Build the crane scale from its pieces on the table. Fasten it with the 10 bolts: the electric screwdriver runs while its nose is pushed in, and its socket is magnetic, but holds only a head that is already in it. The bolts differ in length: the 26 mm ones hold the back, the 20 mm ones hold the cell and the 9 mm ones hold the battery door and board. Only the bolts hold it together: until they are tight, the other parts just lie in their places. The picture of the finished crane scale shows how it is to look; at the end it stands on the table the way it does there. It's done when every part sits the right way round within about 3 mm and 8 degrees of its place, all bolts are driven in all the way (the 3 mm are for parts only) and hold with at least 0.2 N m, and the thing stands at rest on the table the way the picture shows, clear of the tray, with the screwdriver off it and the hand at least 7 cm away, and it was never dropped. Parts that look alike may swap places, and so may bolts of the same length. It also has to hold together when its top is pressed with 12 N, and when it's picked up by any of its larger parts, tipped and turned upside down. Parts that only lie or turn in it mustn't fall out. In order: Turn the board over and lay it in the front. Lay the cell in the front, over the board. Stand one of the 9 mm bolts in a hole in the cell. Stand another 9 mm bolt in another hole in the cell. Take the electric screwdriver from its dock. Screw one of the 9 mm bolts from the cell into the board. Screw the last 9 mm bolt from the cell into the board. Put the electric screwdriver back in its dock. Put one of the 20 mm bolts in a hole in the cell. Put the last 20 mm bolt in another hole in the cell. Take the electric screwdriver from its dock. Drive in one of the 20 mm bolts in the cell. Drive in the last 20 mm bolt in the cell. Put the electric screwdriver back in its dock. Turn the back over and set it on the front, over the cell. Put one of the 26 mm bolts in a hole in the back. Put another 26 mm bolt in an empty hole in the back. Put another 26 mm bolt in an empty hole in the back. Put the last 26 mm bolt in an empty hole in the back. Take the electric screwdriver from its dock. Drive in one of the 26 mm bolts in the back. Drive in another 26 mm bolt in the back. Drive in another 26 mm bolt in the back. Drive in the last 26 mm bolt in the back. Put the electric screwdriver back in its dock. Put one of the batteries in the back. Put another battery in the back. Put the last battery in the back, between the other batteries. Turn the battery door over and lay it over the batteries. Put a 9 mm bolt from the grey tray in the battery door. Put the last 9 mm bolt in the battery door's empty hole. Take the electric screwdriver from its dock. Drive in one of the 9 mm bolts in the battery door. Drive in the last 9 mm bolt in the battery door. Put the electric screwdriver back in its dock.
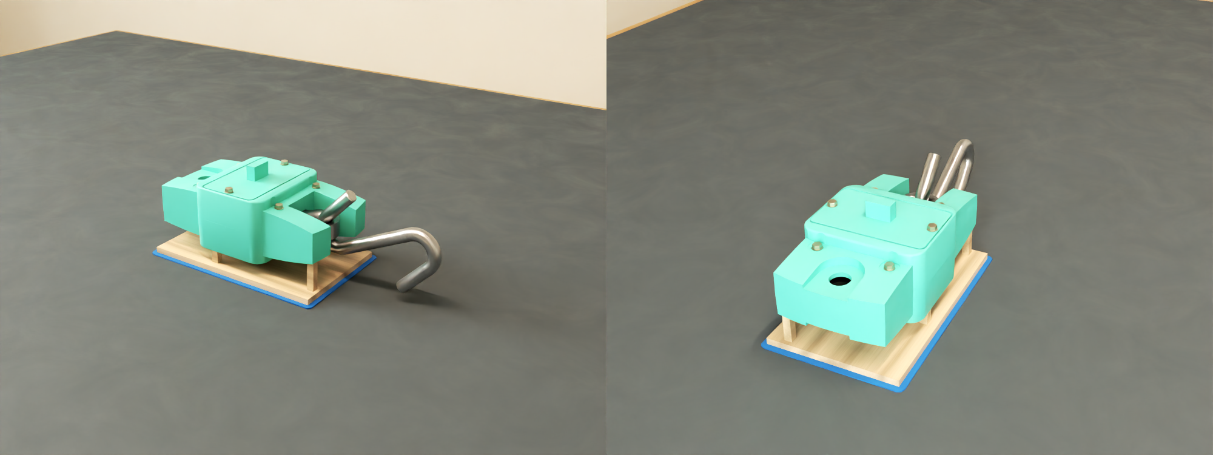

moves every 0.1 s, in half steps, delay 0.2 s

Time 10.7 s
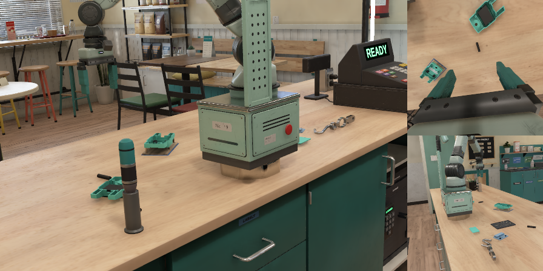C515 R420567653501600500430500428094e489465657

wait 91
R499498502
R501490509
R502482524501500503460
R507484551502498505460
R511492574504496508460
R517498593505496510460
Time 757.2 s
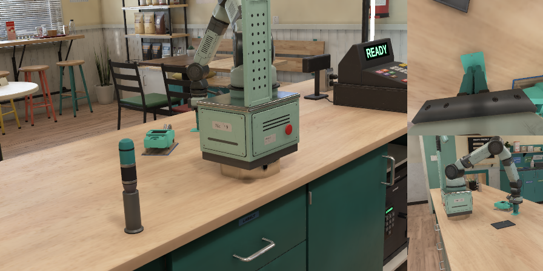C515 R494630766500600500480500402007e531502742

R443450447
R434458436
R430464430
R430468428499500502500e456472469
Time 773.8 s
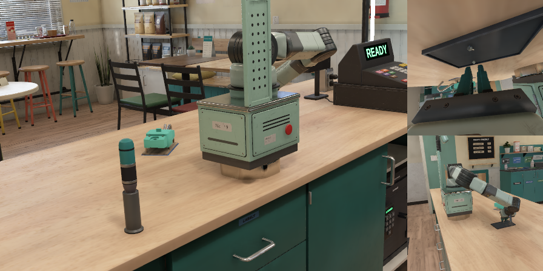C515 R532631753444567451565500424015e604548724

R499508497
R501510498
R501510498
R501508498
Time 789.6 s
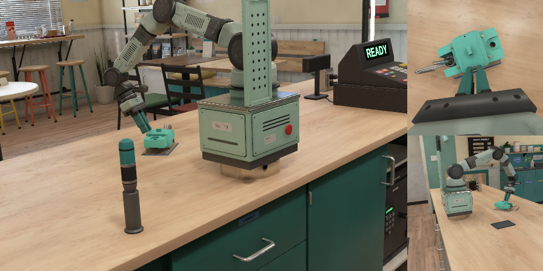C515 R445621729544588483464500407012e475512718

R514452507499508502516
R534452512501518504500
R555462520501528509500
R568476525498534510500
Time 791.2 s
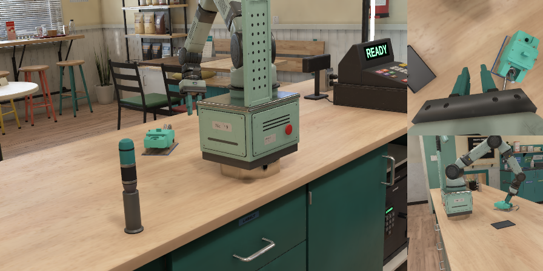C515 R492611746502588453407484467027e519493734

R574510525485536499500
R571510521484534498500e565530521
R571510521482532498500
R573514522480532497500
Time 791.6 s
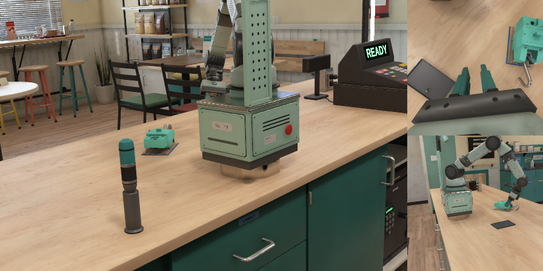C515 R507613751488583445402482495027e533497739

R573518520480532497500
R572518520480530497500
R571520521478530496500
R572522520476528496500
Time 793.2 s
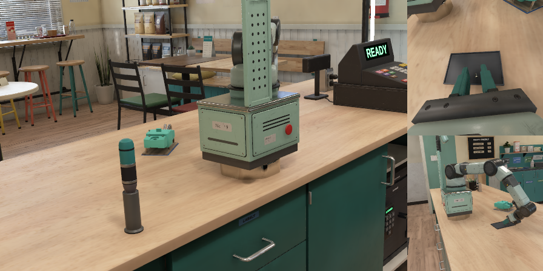C515 R545631762460559430413500550027e560536749

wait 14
R500500500500500500486
hold
hold
hold
hold
hold
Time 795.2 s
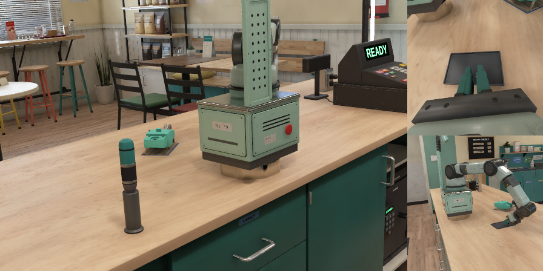C515 R545631762460559430413500550013e560536749

hold
R498504499
R498508499
R498510499
R501508498
R500506500
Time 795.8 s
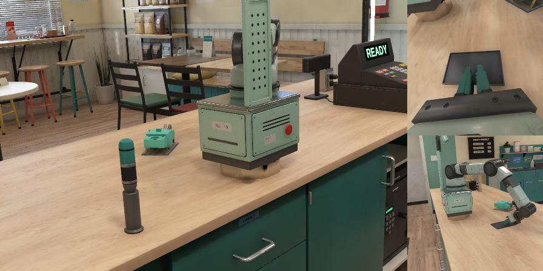C515 R544632762460559430413500550013e560537749

R500506500
R500504500
R501504498
R500504500
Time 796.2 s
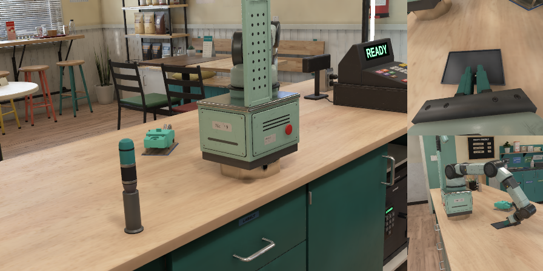C515 R544634762460559430413500550013e560538749

R500500500
hold
hold
hold
hold
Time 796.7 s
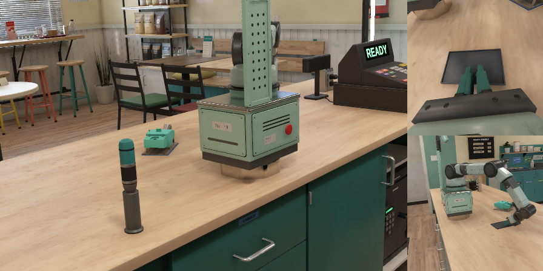C515 R544634762460559430413500550013e560538749

hold
hold
R500500500500500500487
hold
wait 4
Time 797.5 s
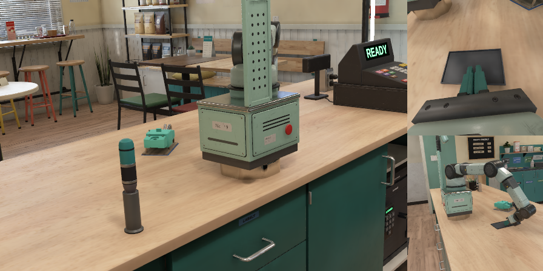C515 R544634762460559430413500550006e560538749

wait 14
R500492500
R500480500
R495466496503498503500
R486454493510494508500
R472452488517488512500
R463462484521484518500
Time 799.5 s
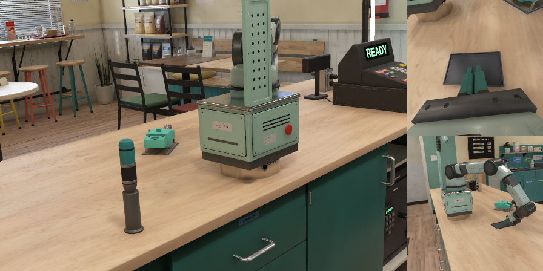C515 R544630761460559430413499549006e560534749

R456472482523482519500
R456476482525482520500
R456478482525480518500
R456482482525480518500
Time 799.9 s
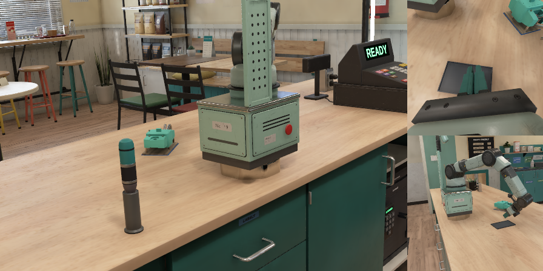C515 R538623758459564434410484540006e559519746

R456484480525480518500
R458484481525480518500
R457484482526480516500
R456486482526478516500
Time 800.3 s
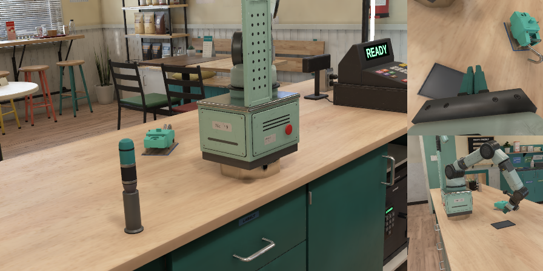C515 R527618754459571442409464520006e559509743

R456488480524478515500
R456488480524478515500
R458490481525478513500
R457490482525478513500
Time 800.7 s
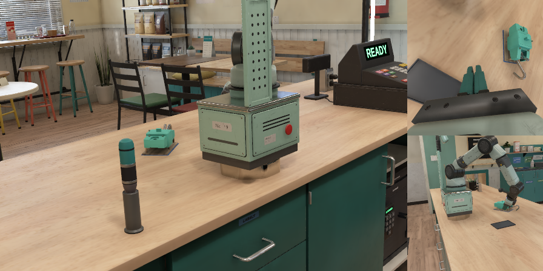C515 R517615749459576450413451497006e558501739

R457490482525478513500
R457490482526476511500
R457490482526476511500
R457490482526476511500
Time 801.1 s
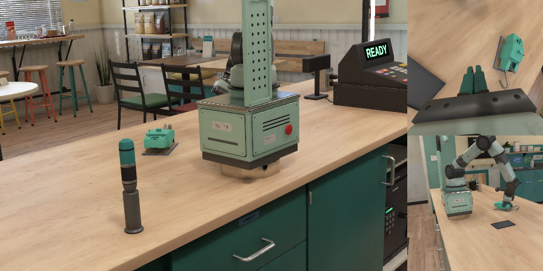C515 R508613745459581458421445473006e558496736

R460490481524476509500
R459490479524474509500
R459492479524474509500
R459494479526474510500
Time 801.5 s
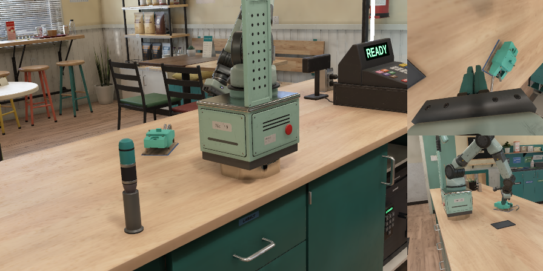C515 R499611741459585466432447449006e556491734

R459494479525476507500
R457494478525474507500
R461494479526474505500
R461494479526474505500
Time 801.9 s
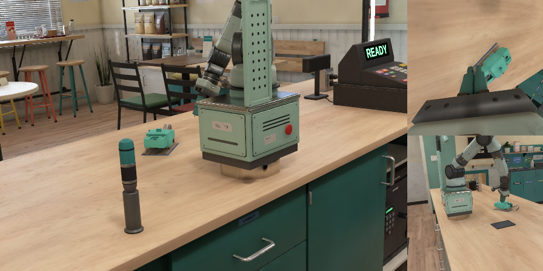C515 R490609736460588475447455428006e552488732

R458496481524474504500
R458498481524474504500
R459500479525474503500
R461500477525474503500
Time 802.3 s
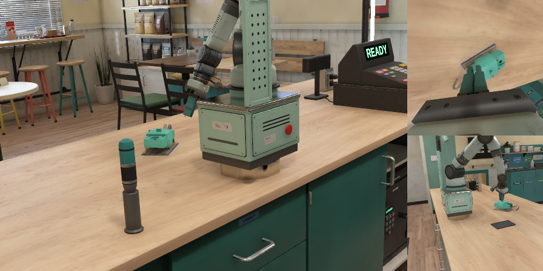C515 R482608732460590483464468412006e544485731

R463504480525474501500
R465508479523476500500
R470516483519480501500
R476524485517482500500
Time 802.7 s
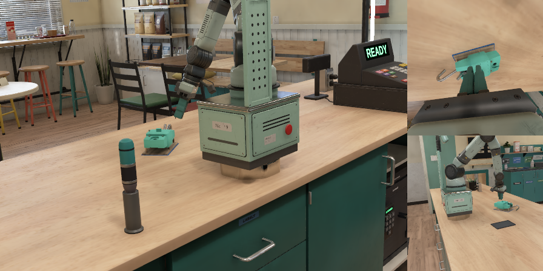C515 R473609727461592493483485402006e532482728

R483530489511488500500
R489534494504494499500
R496528499
R498520499
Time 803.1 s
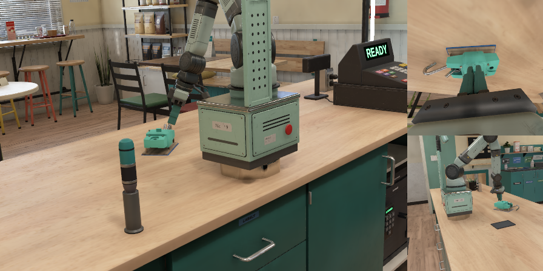C515 R468614724462592499496497400006e519483727

R500512500
hold
hold
hold
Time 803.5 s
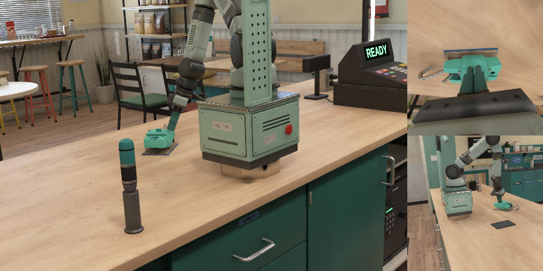C515 R467618724462592499497498400006e516487729

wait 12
R501502503
hold
R500504500
R500506500
R500506500
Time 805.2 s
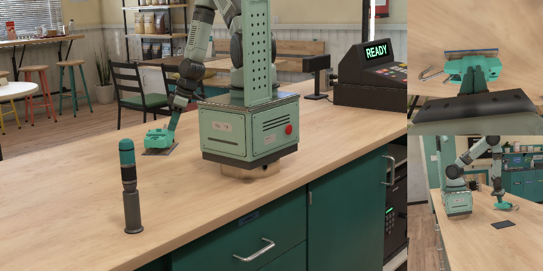C515 R467619724462592499497497400006e516487729

R500504500
hold
R497502501
R498502499
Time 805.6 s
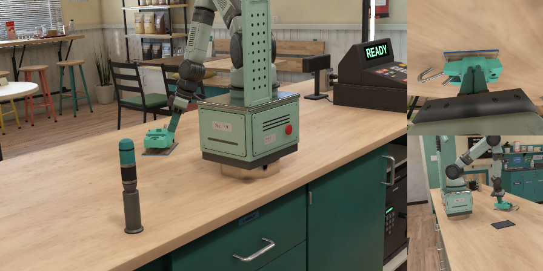C515 R467620724462592499497497400006e515488730

R500502500
R502502501
R502502501
R502502501
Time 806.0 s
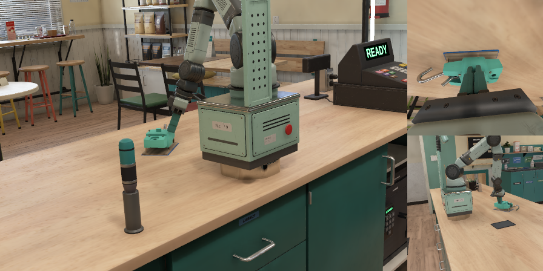C515 R467620724462592499497497400006e515489730

hold
R499502502
R499504502
hold
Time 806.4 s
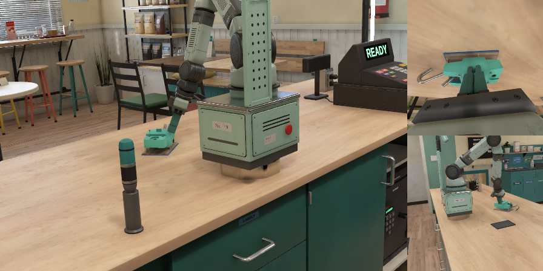C515 R467621724462592499497497400006e515489731

hold
R500502500
hold
hold
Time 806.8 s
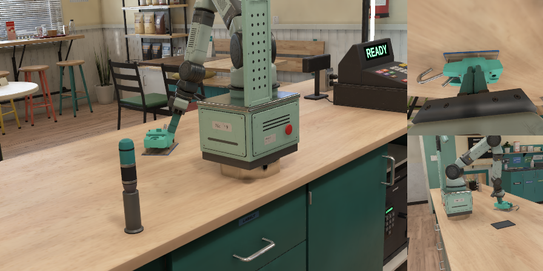C515 R467621724462592499497497400006e515489731

hold
hold
hold
Re475494487
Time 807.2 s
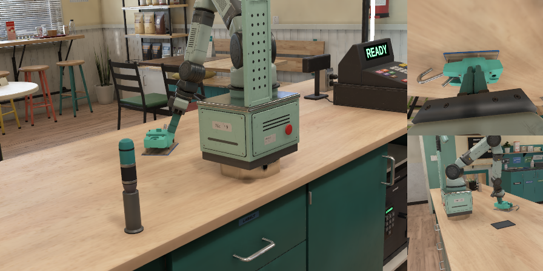C515 R467621724462592499497498400006e515489731

hold
R500502500501500498500
hold
hold
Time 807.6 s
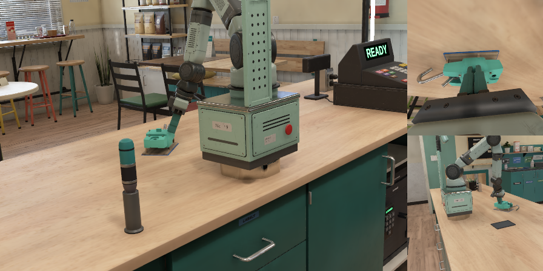C515 R467621724462592499497498400006e512488729

hold
hold
hold
hold
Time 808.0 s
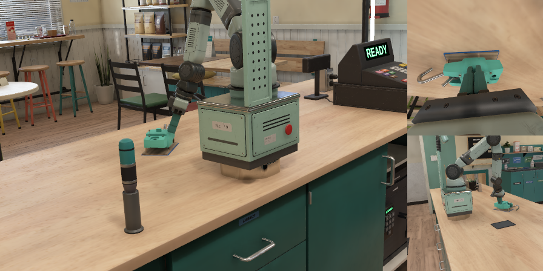C515 R467621724462592499497498400006e512488728

hold
R500502500500500500515
R500502500500500500505
hold
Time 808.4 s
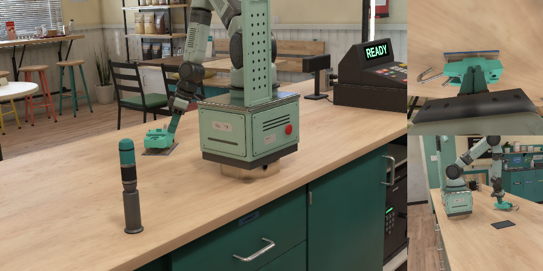C515 R467621724462592499497498400006e512488728

hold
hold
hold
hold
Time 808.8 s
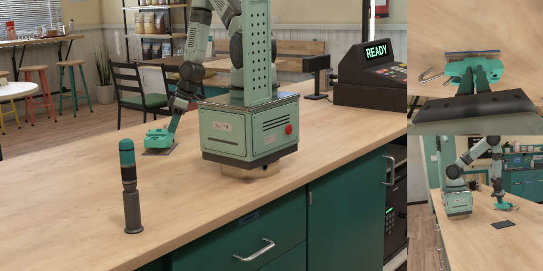C515 R467621725462592500497498400012e512488728

hold
hold
hold
hold
